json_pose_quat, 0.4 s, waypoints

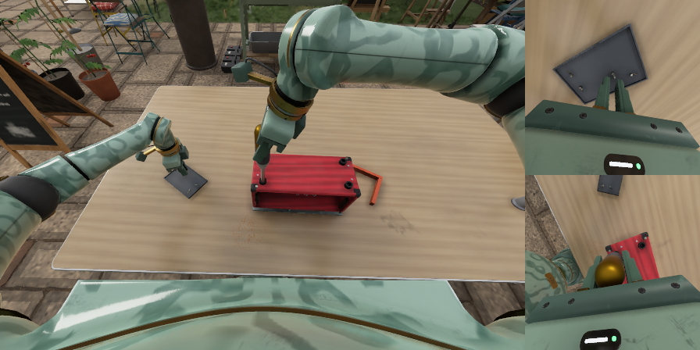R 397 4 297, 7 34 -94, 98 -19 1, 34. L 519 302 34, 0 0 -100, 97 24 0, 11. Base. Head 0 57. Camera 140 0 590, 54 0 -84, 0 -100 0
{"right": {"position": [0.397, 0.004, 0.297], "rotation": [0.109, -0.758, -0.629, -0.136], "gripper": 0.034}, "left": {"position": [0.519, 0.302, 0.034], "rotation": [0.001, -0.618, -0.786, 0.002], "gripper": 0.011}, "base": [0.000, 0.000, 0.000], "head": [0.000, 0.996]}

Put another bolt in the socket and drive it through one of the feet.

{"right": {"position": [0.398, 0.003, 0.293], "rotation": [0.112, -0.758, -0.628, -0.132], "gripper": 0.024}, "left": {"position": [0.520, 0.302, 0.034]}, "base": [-0.001, -0.001, -0.001]}
